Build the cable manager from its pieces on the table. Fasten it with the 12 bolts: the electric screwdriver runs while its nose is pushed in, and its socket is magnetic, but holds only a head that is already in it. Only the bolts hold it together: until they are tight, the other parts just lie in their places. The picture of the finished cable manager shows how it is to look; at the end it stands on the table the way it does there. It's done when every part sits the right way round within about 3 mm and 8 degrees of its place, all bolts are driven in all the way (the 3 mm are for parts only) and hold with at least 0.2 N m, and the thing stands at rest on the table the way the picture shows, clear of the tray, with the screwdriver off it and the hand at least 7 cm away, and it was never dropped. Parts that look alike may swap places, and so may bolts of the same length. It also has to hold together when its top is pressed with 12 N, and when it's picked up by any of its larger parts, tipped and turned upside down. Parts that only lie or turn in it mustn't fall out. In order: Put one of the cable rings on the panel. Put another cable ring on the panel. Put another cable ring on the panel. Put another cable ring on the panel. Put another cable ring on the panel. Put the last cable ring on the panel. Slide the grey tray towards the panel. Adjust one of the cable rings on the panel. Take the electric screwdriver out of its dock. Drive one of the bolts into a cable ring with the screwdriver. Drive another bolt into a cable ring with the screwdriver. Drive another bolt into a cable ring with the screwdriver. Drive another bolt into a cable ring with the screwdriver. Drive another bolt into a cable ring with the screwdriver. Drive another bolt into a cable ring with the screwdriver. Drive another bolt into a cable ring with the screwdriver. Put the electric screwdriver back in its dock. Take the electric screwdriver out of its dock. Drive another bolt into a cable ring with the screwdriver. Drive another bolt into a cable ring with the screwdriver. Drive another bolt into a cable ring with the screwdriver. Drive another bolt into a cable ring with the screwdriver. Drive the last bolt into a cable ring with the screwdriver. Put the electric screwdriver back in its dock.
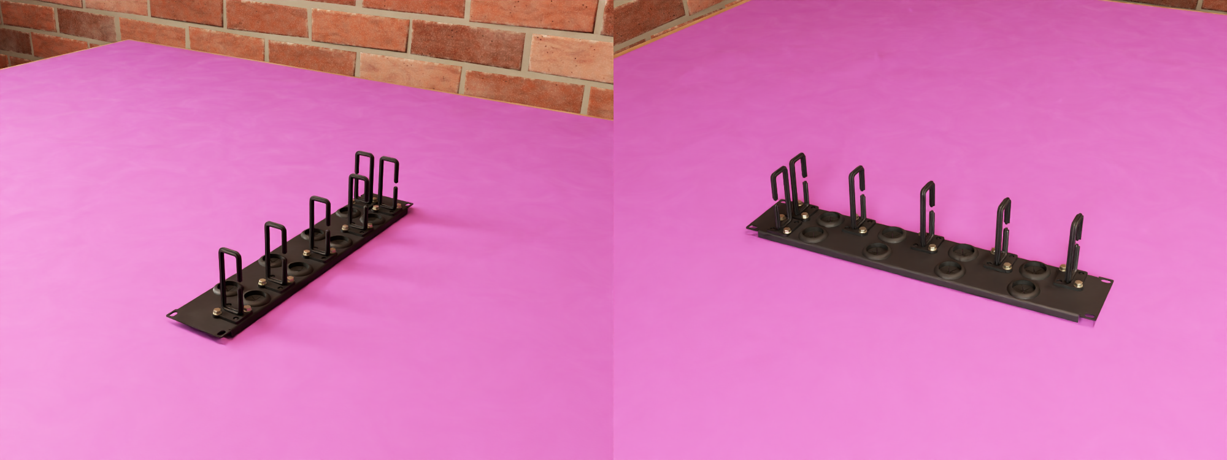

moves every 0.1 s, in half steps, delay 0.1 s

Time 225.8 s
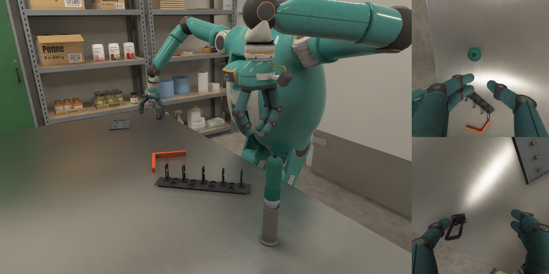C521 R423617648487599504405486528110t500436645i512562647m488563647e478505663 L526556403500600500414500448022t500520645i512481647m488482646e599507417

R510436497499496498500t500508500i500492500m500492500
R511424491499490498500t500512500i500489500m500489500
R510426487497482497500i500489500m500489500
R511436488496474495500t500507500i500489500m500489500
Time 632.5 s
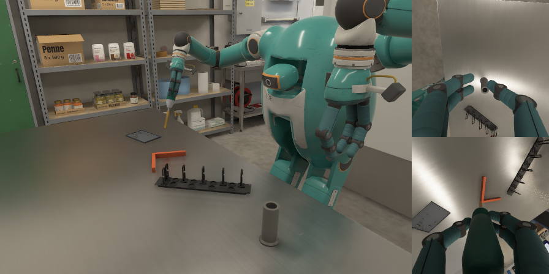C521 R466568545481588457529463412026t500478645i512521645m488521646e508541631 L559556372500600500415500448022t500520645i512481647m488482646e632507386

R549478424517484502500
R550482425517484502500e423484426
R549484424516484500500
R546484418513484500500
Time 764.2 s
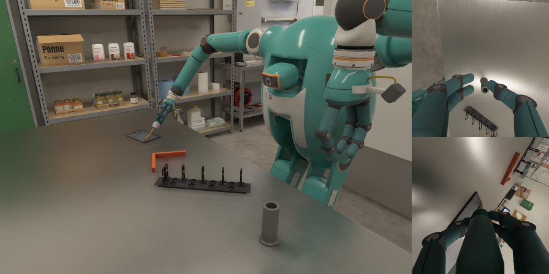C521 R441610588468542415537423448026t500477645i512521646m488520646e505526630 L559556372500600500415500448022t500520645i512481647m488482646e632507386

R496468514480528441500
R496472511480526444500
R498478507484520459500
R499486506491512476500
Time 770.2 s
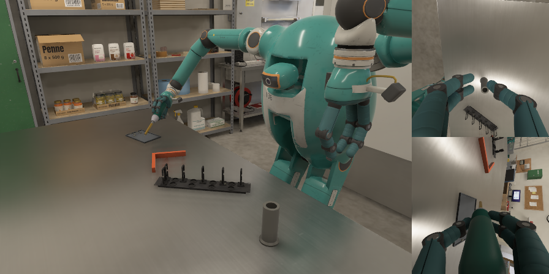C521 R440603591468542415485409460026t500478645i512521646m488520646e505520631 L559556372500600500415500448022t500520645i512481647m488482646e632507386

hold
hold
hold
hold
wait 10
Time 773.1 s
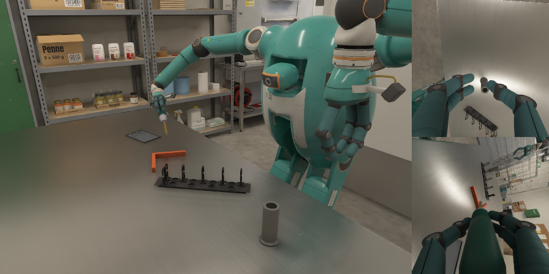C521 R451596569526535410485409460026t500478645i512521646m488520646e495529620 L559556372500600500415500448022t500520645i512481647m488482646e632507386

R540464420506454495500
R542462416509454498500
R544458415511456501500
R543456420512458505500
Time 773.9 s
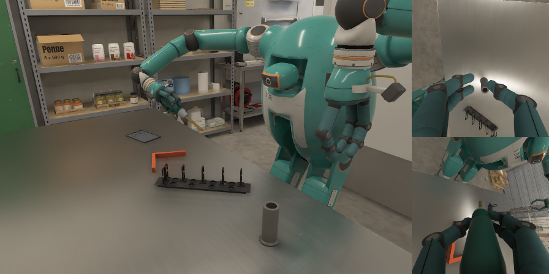C521 R470581535571551451520419444026t500478645i512521646m488520646e484520606 L559556372500600500415500448022t500520645i512481647m488482646e632507386

R532470406515466524500
R528472405516470526500e469470425
R525472404515472531500
R523474406512472534500
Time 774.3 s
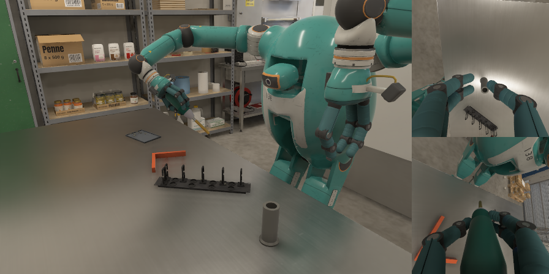C521 R477575516569569476548433444026t500478645i512521646m488520646e478515592 L559556372500600500415500448022t500520645i512481647m488482646e632507386

R522470404511474535500m500481493
R519478404511478538500
R515482405509480539500
R514486403506480542500
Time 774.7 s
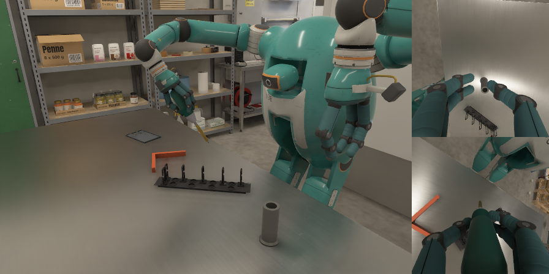C521 R481571496549587494574455450026t500478645i512521646m488521646e475508572 L559556372500600500415500448022t500520645i512481647m488482646e632507386

R515488402503482544500
R518492402501482546500
R520498408500484547500
R520510424499486543500t500528487i500477491
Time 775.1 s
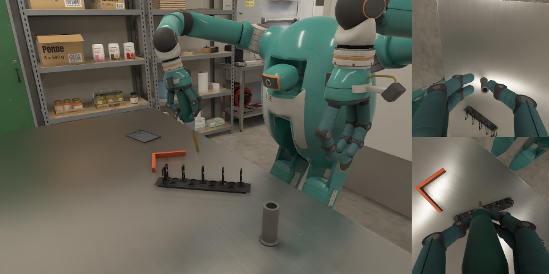C521 R484570475519598502591483461026t500478644i512522646m488521646e477501550 L559556372500600500415500448022t500520645i512481647m488482646e632507386

R517520442497490534500
R506532464496494524500m500480493
R499540480497496513500
R494544492498498504500
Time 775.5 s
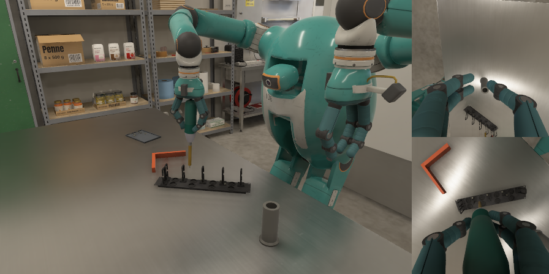C521 R486575464496600501594504467026t500478644i512522646m488521647e482499536 L559556372500600500415500448022t500520645i512481647m488482646e632507386

R493542501t500527487
R493534504
R494522502
R497512503
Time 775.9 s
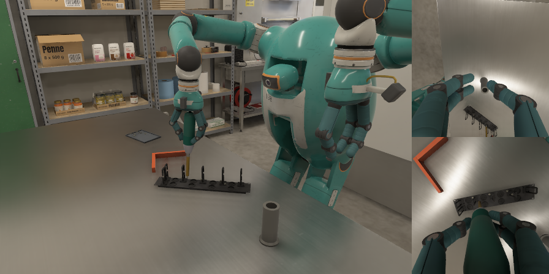C521 R485584463495600501595505468026t500478644i512522646m488521647e481503534 L559556372500600500415500448022t500520645i512481647m488482646e632507386

R498506501
hold
hold
hold
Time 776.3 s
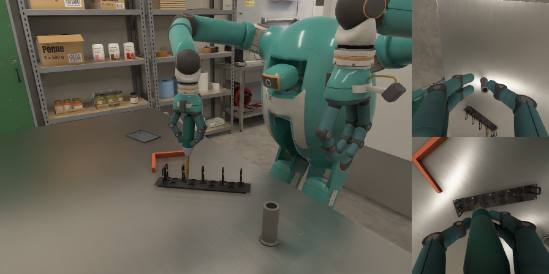C521 R484585464496600500595504468026t500478644i512522646m488521647e481505535 L559556372500600500415500448022t500520645i512481647m488482646e632507386

hold
hold
hold
hold
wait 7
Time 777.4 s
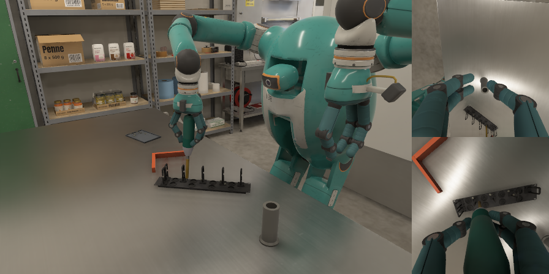C521 R484585464496600500595504468026t500478644i512522646m488521647e481505535 L559556372500600500415500448022t500520645i512481647m488482646e632507386

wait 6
Rt500527488
Rm500479492
hold
hold
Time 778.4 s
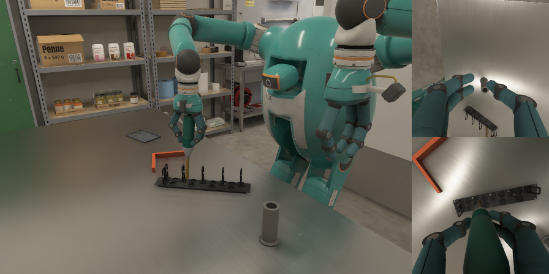C521 R484585464496600500595504468026t500478644i512522646m488521647e481505535 L559556372500600500415500448022t500520645i512481647m488482646e632507386

hold
hold
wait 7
R498498501
R497500503
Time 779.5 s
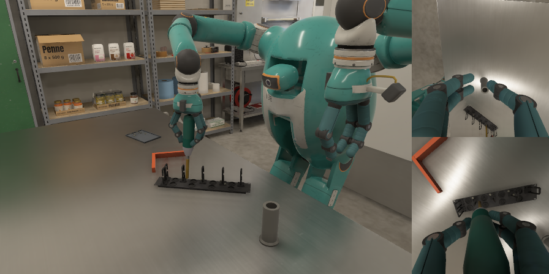C521 R484585464496600500595504468026t500478644i512522646m488521647e481505535 L559556372500600500415500448022t500520645i512481647m488482646e632507386

R494500502
R494500502e502494499
hold
R500498500
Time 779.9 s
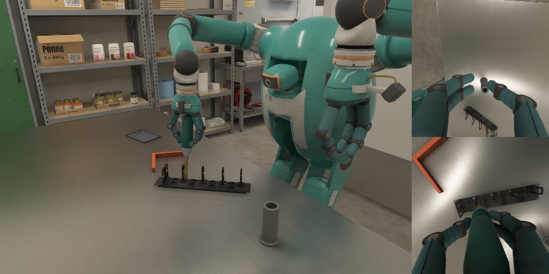C521 R483586464495600501595505468026t500478644i512522646m488521647e481504535 L559556372500600500415500448022t500520645i512481647m488482646e632507386

R500500500
R500502500
hold
R502500499
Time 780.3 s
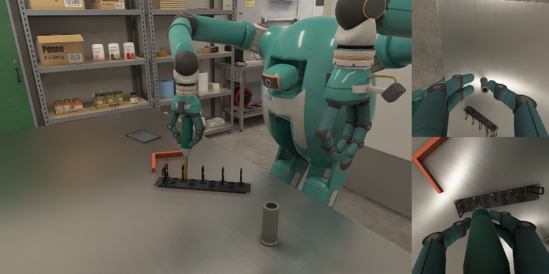C521 R483587464496600501595504468026t500478644i512522646m488521647e481504535 L559556372500600500415500448022t500520645i512481647m488482646e632507386

R502502499
R500504500t500526488
hold
hold
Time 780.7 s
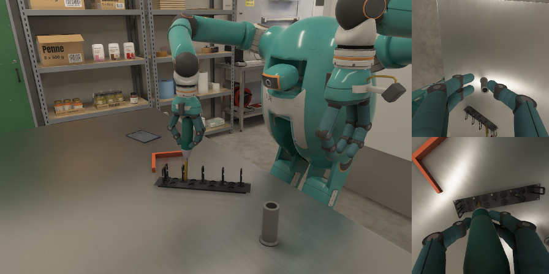C521 R483587464496600500595504468026t500478644i512522646m488521647e481505534 L559556372500600500415500448022t500520645i512481647m488482646e632507386

hold
hold
hold
hold
hold
hold
hold
hold
Ri500476490
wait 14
R501498502
R500498503
R497500503499500498500
R496500501
R496498501497500497500
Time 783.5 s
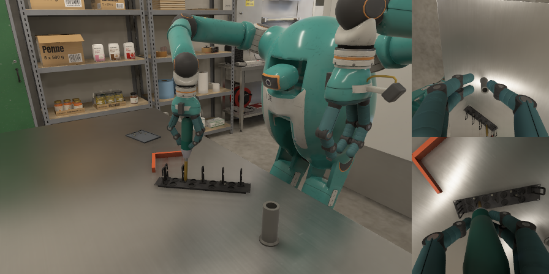C521 R483588464496600500595504468026t500478644i512522646m488521647e481505535 L559556372500600500415500448022t500520645i512481647m488482646e632507386

R495498504499500496500
R495500504
R497500503499500498500t500526489
R497502500499500498500
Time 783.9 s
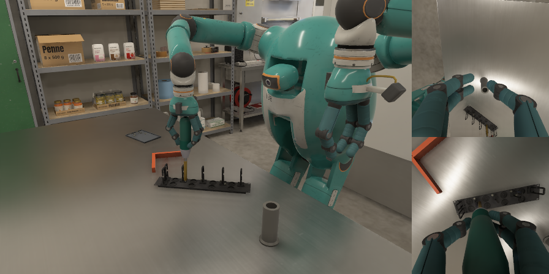C521 R482588465498600499595501468026t500478644i512522646m488521647e480506536 L559556372500600500415500448022t500520645i512481647m488482646e632507386

R497504500500500497500
R498506501
R498508501
R498508501
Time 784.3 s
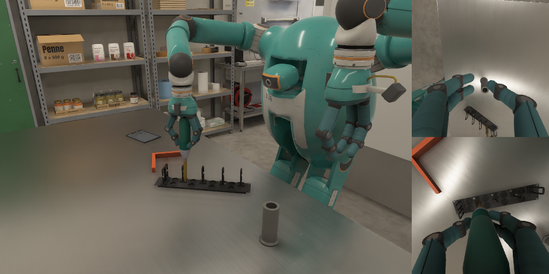C521 R481588465500600499595500468026t500478644i512522646m488521647e480507537 L559556372500600500415500448022t500520645i512481647m488482646e632507386

R500510503
hold
R500508503500500500500
Rm500479492
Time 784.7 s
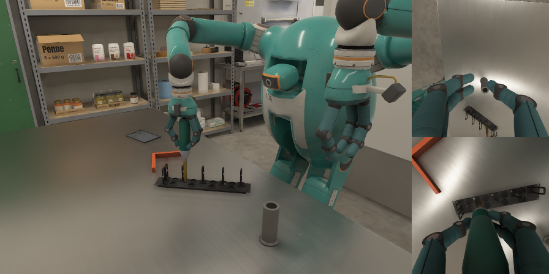C521 R481589465500600498595500468026t500478644i512522646m488521646e480507537 L559556372500600500415500448022t500520645i512481647m488482646e632507386

R500508500
hold
hold
hold
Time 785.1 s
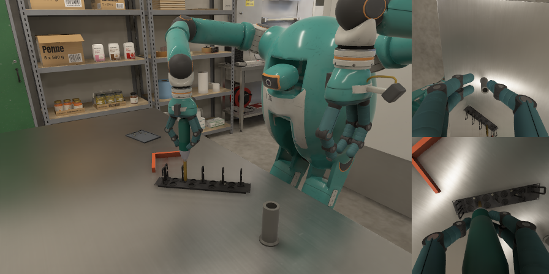C521 R481589465500600498595500468026t500478644i512522646m488521646e480507537 L559556372500600500415500448022t500520645i512481647m488482646e632507386

hold
R501508502
hold
hold
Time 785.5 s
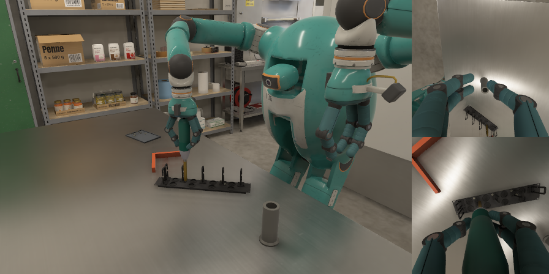C521 R481589464500600498595500468026t500478644i512522646m488521646e480507537 L559556372500600500415500448022t500520645i512481647m488482646e632507386

R500508503
hold
R500510503
R501510502
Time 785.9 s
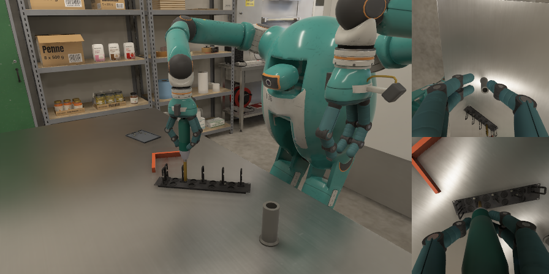C521 R481589465500600498595500468026t500478645i512522646m488521646e480507537 L559556372500600500415500448022t500520645i512481647m488482646e632507386

hold
hold
hold
R503510500
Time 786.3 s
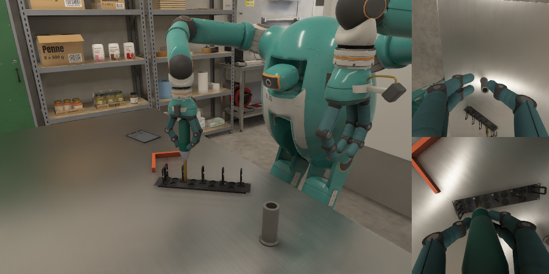C521 R481589465500600498595500468026t500478645i512522646m488521646e480507537 L559556372500600500415500448022t500520645i512481647m488482646e632507386

hold
hold
hold
hold
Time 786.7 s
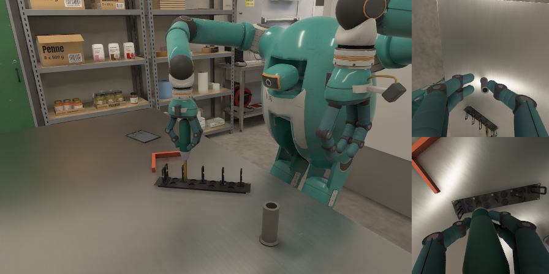C521 R481589464499600498595500468026t500478644i512522646m488521646e480508536 L559556372500600500415500448022t500520645i512481647m488482646e632507386

R500510503
hold
hold
hold
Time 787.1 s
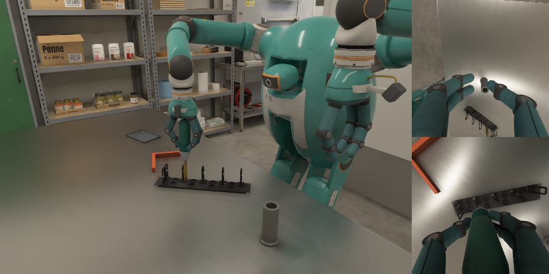C521 R481590465499600498595500468026t500478645i512522646m488521646e480508537 L559556372500600500415500448022t500520645i512481647m488482646e632507386

hold
R498510501
hold
hold
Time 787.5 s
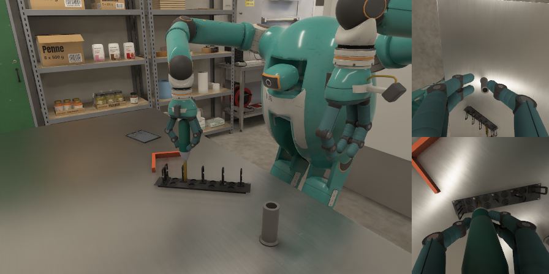C521 R481590464499600498595500468026t500478645i512522646m488520646e480508537 L559556372500600500415500448022t500520645i512481647m488482646e632507386

R503510503
hold
hold
hold
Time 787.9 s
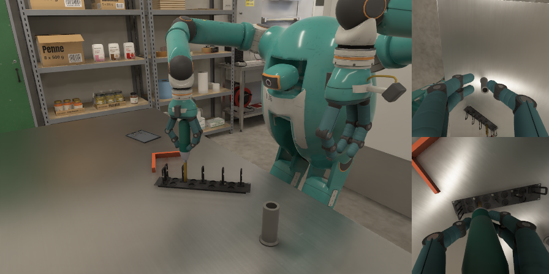C521 R481590465500600498595500468026t500478645i512522646m488520646e480508537 L559556372500600500415500448022t500520645i512481647m488482646e632507386

hold
hold
hold
hold
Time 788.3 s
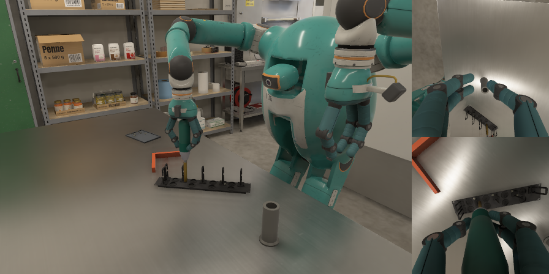C521 R481590465499600498595500468026t500478645i512522646m488520646e480508537 L559556372500600500415500448022t500520645i512481647m488482646e632507386

hold
hold
hold
hold
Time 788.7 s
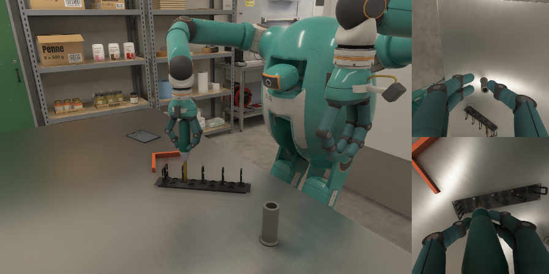C521 R481590465499600498595500468026t500478645i512522646m488520646e480508537 L559556372500600500415500448022t500520645i512481647m488482646e632507386

hold
R501506502
R504502502501500502500
R508500501501500504500
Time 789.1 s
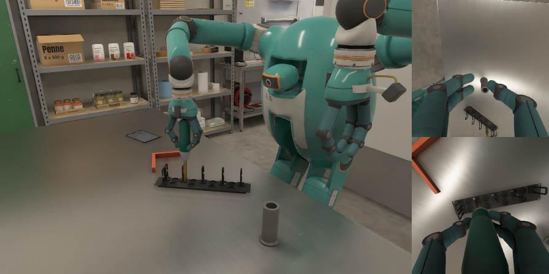C521 R481590465499600498595500468026t500478645i512522646m488520646e480508537 L559556372500600500415500448022t500520645i512481647m488482646e632507386

R514500499503500510500
R525500495504500517500
R532504495505500525500
R535510495504500527500
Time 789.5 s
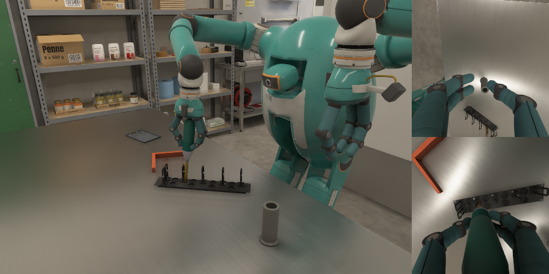C521 R486589464487599501594513468026t500478645i512522646m488520646e482504532 L559556372500600500415500448022t500520645i512481647m488482646e632507386

R536514494506500526500
R533514493505500525500
R527514496505500522500
R522510498503500516500
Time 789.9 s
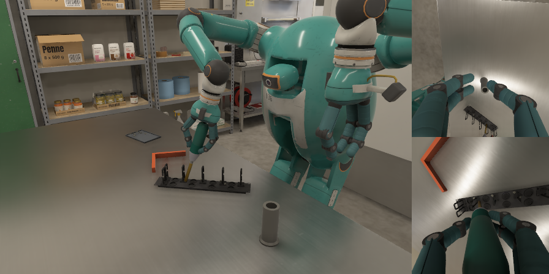C521 R492591463468595504590531469026t500478645i512522646m488520646e488501523 L559556372500600500415500448022t500520645i512481647m488482646e632507386

R514504499502500509500
R507498499
R506494501
R510490500
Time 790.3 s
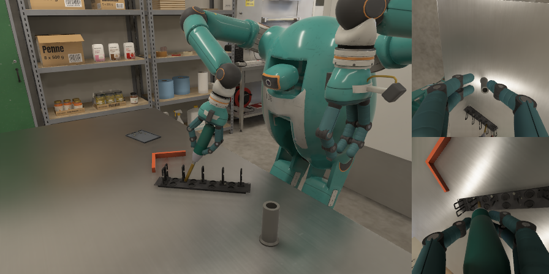C521 R494591463464593505588536469026t500478645i512522646m488520646e490501520 L559556372500600500415500448022t500520645i512481647m488482646e632507386

R512490498
R512492498
R509496498
hold
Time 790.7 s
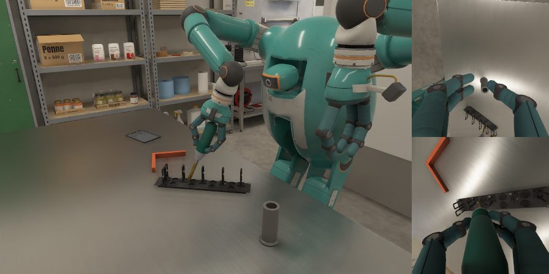C521 R496590462464593505588535469026t500478645i512522646m488520646e490500520 L559555372500600500415500448022t500520645i512481647m488482646e632507386

hold
hold
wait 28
R500494500
R496488501499500496500
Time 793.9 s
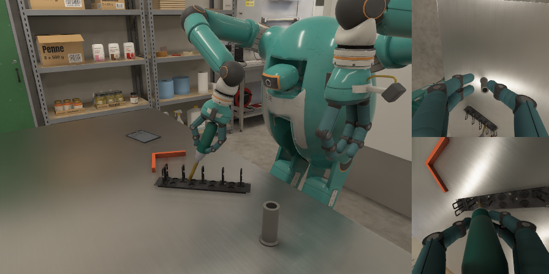C521 R497590462465593505588535469026t500478645i512522646m488520646e490500520 L559556372500600500415500448022t500520645i512481647m488482646e632507386

R490476500498500488500
R482462500498500481500
R473446499495498475500
R467432501494498471500
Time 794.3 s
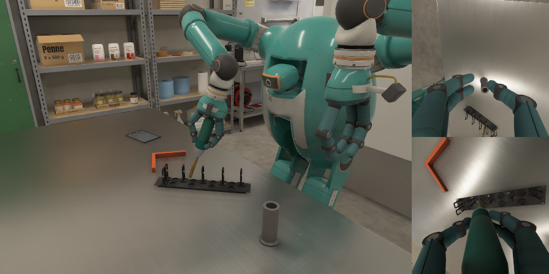C521 R495585462472596504591528469026t500478645i512522646m488520646e488498524 L559556372500600500415500448022t500520645i512481647m488482646e632507386

R464422506496496473500
R462418511498492478500
R461424516499488483500
R462434526500482487500
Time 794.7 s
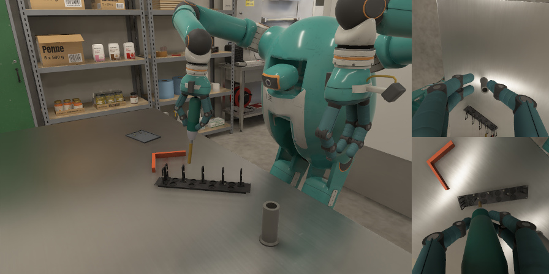C521 R488570463491600500595509471026t500478645i512522646m488520646e483495535 L559556372500600500415500448022t500520645i512481647m488482646e632507386

R460458533500476490500
R456490534498472488500
R455520527500472487500
R463542512500476487500
